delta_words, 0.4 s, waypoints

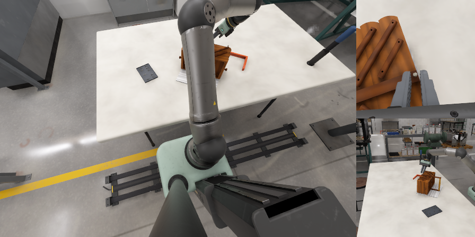R 194 435 699, -46 82 33, 58 0 81, 13. Base. Camera 623, 0 91 40, 100 0 0

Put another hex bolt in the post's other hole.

R left 4 up 25 near 1 tipnear 1 ccw 1 tipright 1 B500500500
